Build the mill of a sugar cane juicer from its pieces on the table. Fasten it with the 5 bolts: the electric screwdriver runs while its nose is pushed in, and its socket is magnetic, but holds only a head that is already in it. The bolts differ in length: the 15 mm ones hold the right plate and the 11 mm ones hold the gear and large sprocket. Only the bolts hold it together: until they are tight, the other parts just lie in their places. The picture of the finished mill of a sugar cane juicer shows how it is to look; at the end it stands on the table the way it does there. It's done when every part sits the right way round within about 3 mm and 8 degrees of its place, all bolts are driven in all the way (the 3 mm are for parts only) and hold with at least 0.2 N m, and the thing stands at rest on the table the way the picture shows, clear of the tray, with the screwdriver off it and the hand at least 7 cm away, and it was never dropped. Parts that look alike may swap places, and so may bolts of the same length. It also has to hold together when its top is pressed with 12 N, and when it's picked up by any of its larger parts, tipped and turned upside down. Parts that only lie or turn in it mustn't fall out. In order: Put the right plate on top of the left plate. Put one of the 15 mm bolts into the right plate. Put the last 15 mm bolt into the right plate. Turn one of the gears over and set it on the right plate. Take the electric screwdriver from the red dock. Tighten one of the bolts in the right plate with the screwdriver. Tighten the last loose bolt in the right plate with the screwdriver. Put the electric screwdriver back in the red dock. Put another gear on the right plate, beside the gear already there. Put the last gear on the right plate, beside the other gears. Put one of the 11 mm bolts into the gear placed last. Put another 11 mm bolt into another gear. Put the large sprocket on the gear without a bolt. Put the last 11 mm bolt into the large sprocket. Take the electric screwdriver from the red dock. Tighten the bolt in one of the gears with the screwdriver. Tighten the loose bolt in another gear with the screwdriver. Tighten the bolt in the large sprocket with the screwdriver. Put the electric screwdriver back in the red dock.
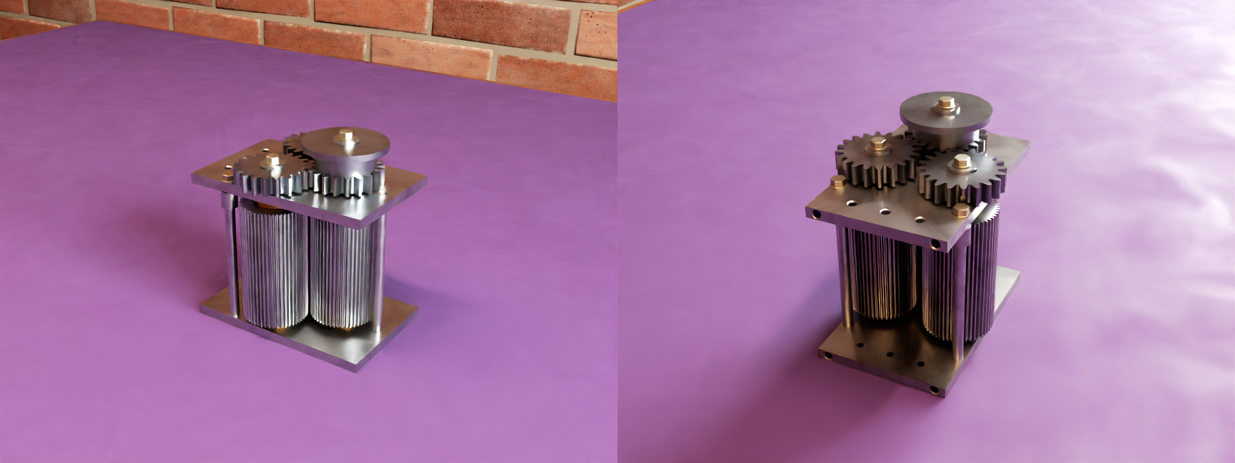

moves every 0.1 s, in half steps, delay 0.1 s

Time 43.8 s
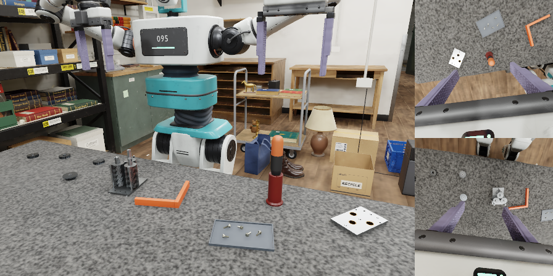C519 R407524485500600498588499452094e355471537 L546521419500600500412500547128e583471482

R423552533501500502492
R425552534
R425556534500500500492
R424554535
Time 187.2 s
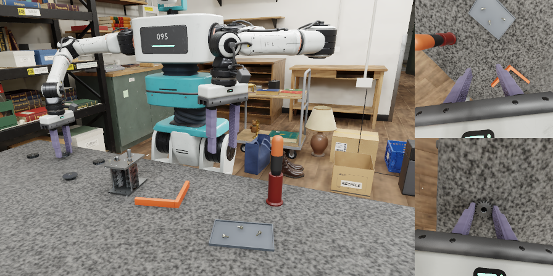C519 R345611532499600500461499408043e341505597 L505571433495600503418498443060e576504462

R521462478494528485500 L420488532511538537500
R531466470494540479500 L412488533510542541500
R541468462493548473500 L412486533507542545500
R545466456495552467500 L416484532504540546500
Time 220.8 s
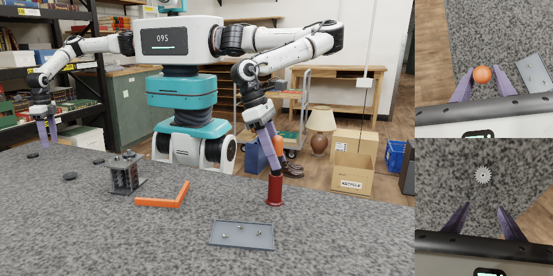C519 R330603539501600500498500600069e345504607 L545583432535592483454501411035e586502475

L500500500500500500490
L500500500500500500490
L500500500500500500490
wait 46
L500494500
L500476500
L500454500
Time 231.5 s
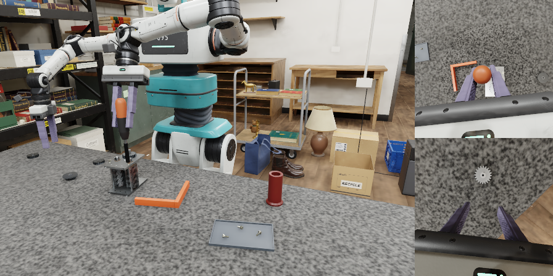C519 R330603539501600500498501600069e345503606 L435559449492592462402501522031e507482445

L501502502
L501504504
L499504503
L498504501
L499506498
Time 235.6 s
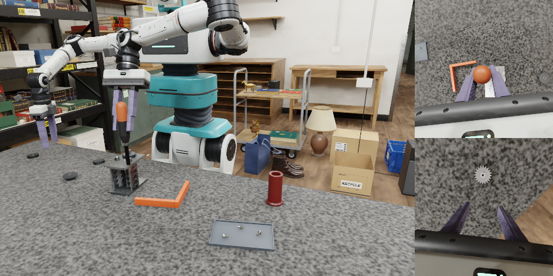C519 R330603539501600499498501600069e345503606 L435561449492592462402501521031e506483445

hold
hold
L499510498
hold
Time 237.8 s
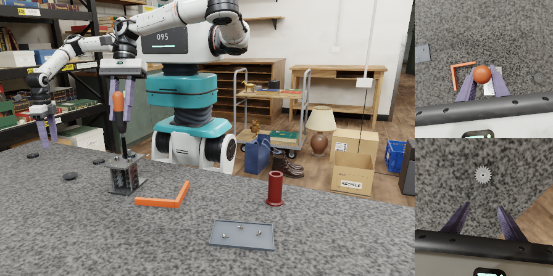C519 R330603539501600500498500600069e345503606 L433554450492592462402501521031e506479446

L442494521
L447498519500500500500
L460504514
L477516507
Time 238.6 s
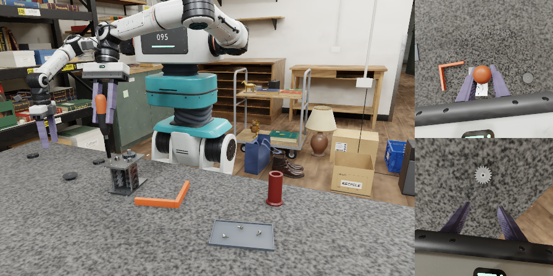C519 R330603538501600500498500600069e345503606 L419557455493592462402501521031e491481450

hold
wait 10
L500500500
L498504501
L498508501
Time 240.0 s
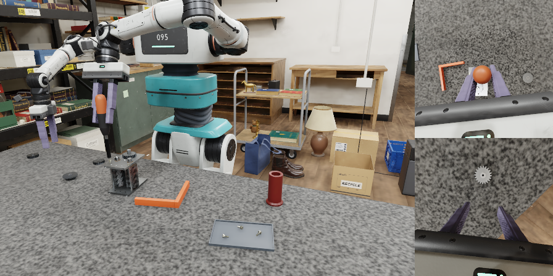C519 R330603539501600500498500600069e345503606 L419557455493592463402501521031e491481450

L501508502
L503508501
L500504500
L499502498
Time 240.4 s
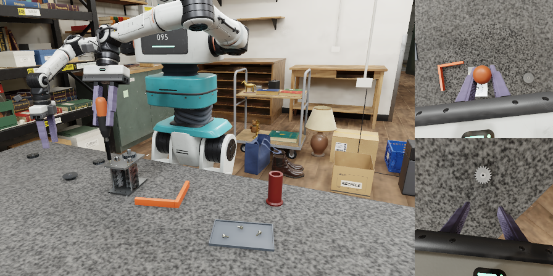C519 R330603539501600500498500600069e345503606 L419559455493592462402501521031e491482450

hold
L503502501
hold
L501504502
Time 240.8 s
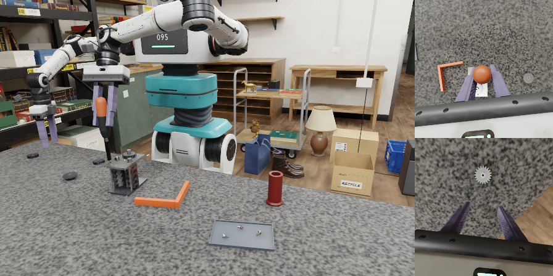C519 R330603539501600500498501600069e345503606 L419559455492592462402501521031e491483450

hold
L498504501
L498506501
L501508502
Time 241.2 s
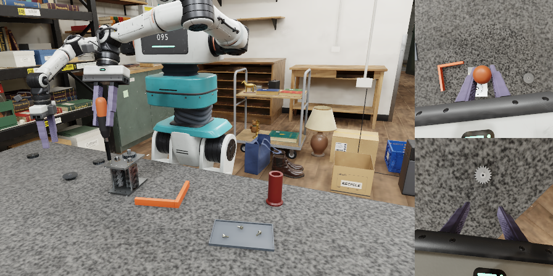C519 R330603539501600500498501600069e345503606 L419559455493592462402501521031e491483450

L501510502
L500512500
hold
L500506500
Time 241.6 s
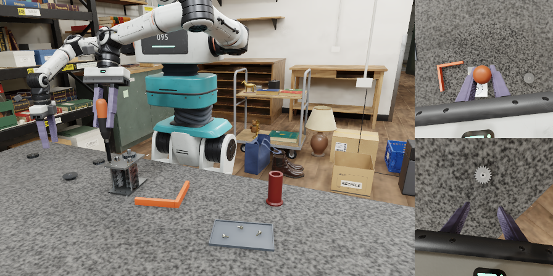C519 R330603539501600500498501600069e345503606 L419560455493592462402501521031e491483450

L500508500
hold
hold
hold
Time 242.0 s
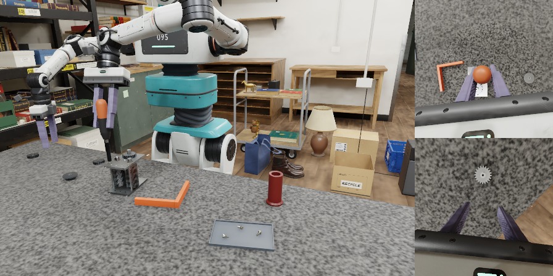C519 R330603539501600499498501600069e345503606 L419560455493592462402501521031e491483450

hold
hold
L498508501
hold
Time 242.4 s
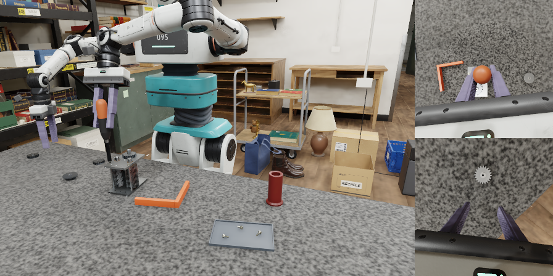C519 R330603539501600499498501600069e345503606 L419560455493592462402501521031e491483450

hold
hold
L500508500
hold
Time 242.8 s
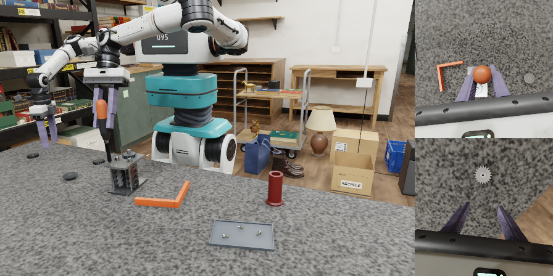C519 R330603539501600499498501600069e345503606 L419560455493592462402501521031e490484450

hold
L497508499
hold
L500508500
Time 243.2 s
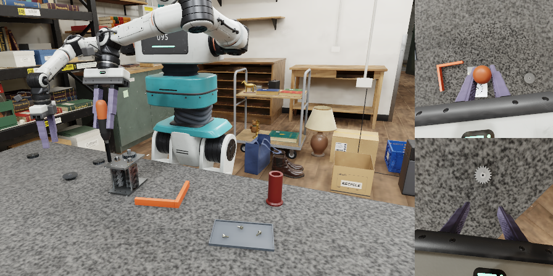C519 R330603539501600499498501600069e345503606 L419561455493592462402501521031e490484450

L500508500
hold
hold
L500508500
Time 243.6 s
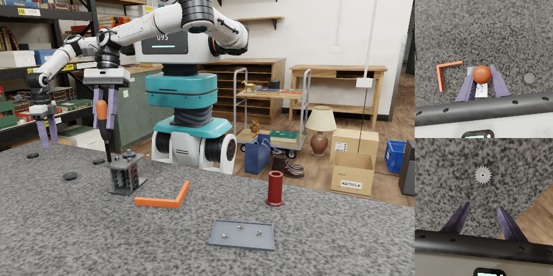C519 R330603539501600499498501600069e345503606 L419561455493592462402501521031e490484450

hold
L500510500
hold
hold
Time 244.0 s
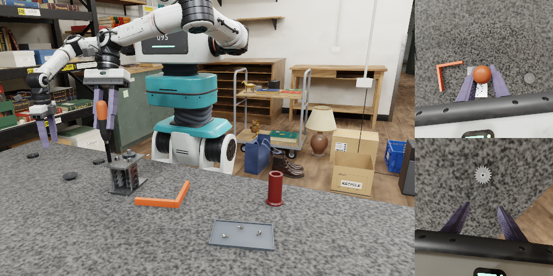C519 R330603539501600499498501600069e345503606 L419561455493592462402501521031e490484450

hold
hold
hold
hold
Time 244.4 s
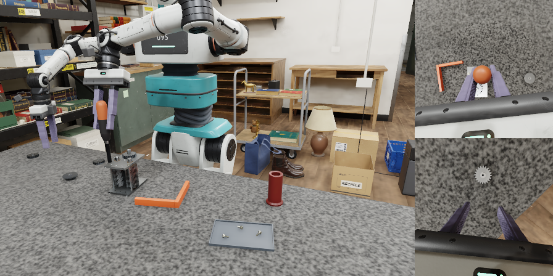C519 R330603539501600499498501600069e345503606 L419561455493592462402501521031e490484450

hold
L500510500
hold
hold
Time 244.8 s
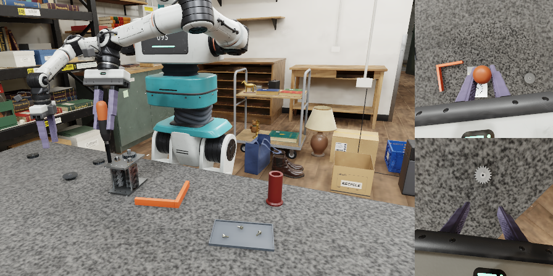C519 R330603539501600499498501600069e345503606 L419562455493592462402501521031e490484450

L499508498
hold
hold
L500508500
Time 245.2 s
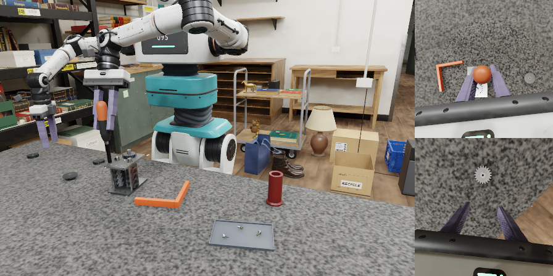C519 R330603539501600499498501600069e345503606 L419562455493592462402501521031e490484450

L500510500
hold
hold
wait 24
L500498500
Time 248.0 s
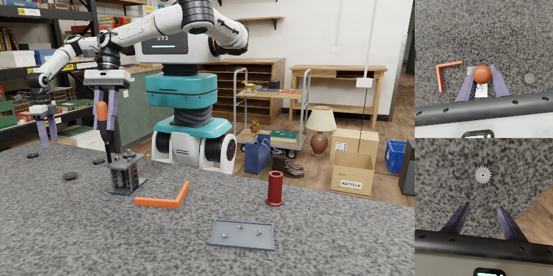C519 R330603539501600499498501600069e345503606 L419562455492592462402501521031e491484450

L500480500
L503466501
L506454500e510472504
L520460496500494500500
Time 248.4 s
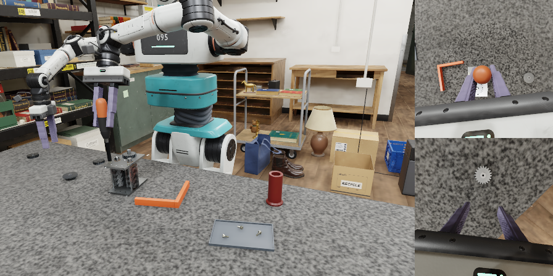C519 R330603538501600500498500600069e345503606 L420558455493592463402501521031e491483450

L538474493503488501500
L562484488504482500500
L586488483504476500500
L598486482506470500500e579488483
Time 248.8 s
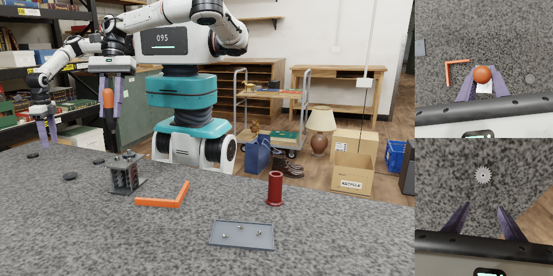C519 R330603538501600499498501600069e345504607 L428552453495593464401500513031e499479448

L602484480506470500500
L602484480504470500500
L602486480504468499500
L602488480504468499500e584496500
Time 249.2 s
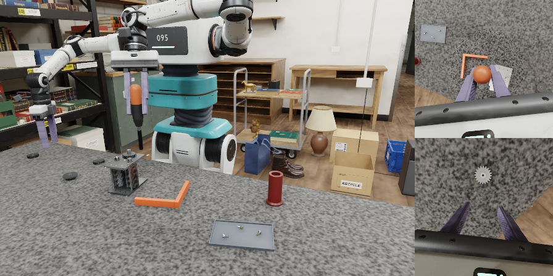C519 R330603538501600499498501600069e345503607 L450549449502594467400499491031e518477445

L601490478504468499500
L601494478503468497500
L602498480503470497500
L600498481501470497500
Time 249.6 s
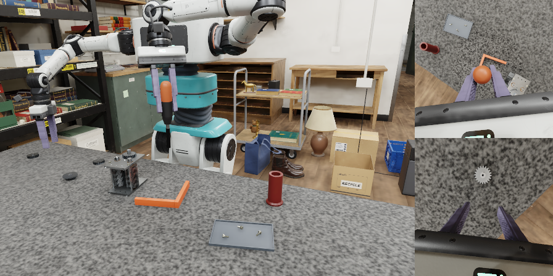C519 R330603539501600500498500600069e345503606 L472547445510595471405500468031e537478446

L603502482499468498500e585514528
L601504483499468496500
L599506484500470496500
L598508482500470496500
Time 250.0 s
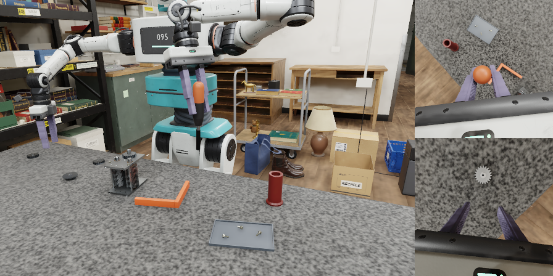C519 R330603539501600500498500600069e345503606 L495548441517595474416501446031e557482452

L602510480499470496500
L603510482496470495500
L601512483496470495500
L600512481496470495500
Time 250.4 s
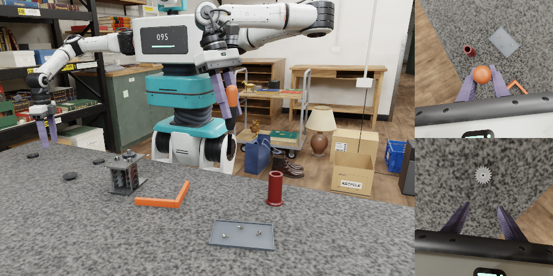C519 R330603538501600499498501600069e345503606 L517550437525594478430502429031e574490462

L599512479496470495500
L589512481496472495500
L572512486496478495500
L547514489497486497500
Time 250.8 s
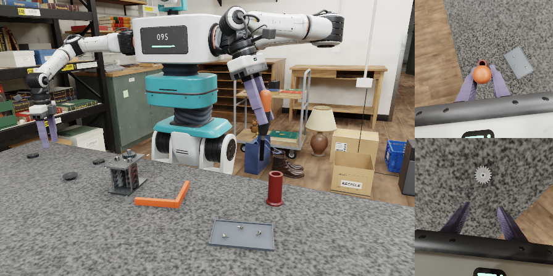C519 R330603538501600499498501600069e345503606 L538553433531593482448501415031e585497473

L524522495
L507522497499498498500
L502510499
hold
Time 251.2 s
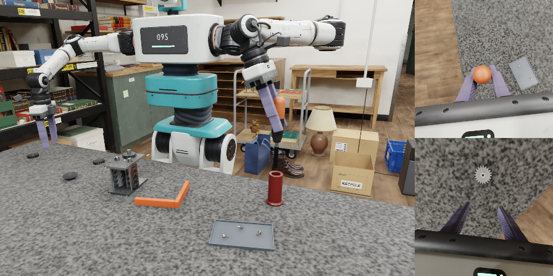C519 R330603539501600500498500600069e345503606 L545558432534593483453501412031e588500477

L498498501
hold
hold
L500498500
hold
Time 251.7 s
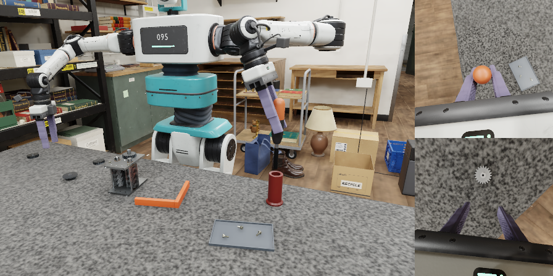C519 R330603538501600500498500600069e345503606 L545558432534592483453501412031e588500477

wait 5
L500502500
L500510500500498500500
L499520498
L499530498
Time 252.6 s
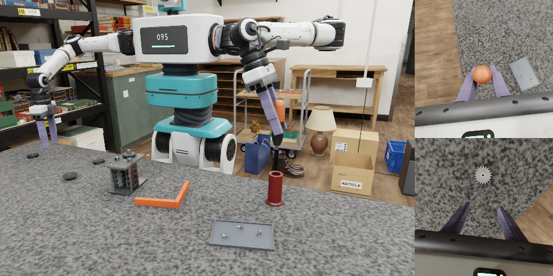C519 R330603538501600500498500600069e345503606 L545560432534592483454501411031e588500477

L501540502
L500548500498500501500
L500554500
L498556501
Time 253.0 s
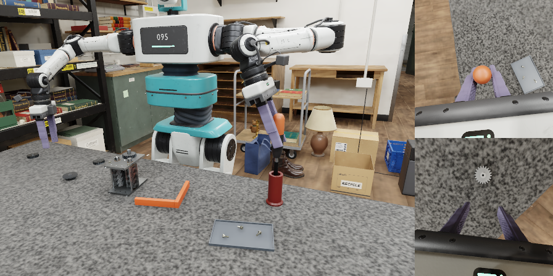C519 R330603538501600500498500600069e345503606 L545570431534592483454501411031e588501477

L498552501
L500540500
L501528502
L498520501
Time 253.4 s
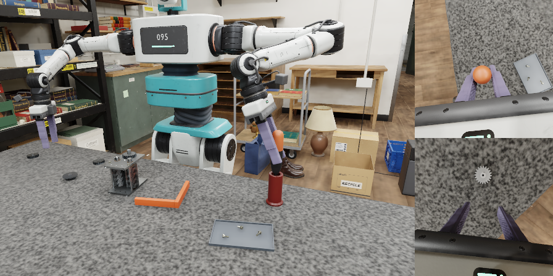C519 R330603538501600500498500600069e345503606 L545580431534592483454501411031e587501475

L498514501
L500506500
hold
L497500499
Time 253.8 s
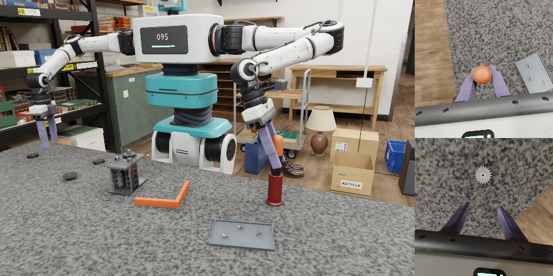C519 R330603539501600500498500600069e345503606 L545583432534592483454501411031e586502474

hold
hold
L497500499500500500521
hold
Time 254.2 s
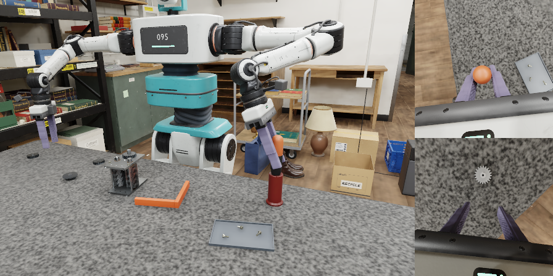C519 R330603539501600500498501600069e345503606 L545583432535592483454501411031e586502474

hold
L500500500499500503500
hold
hold
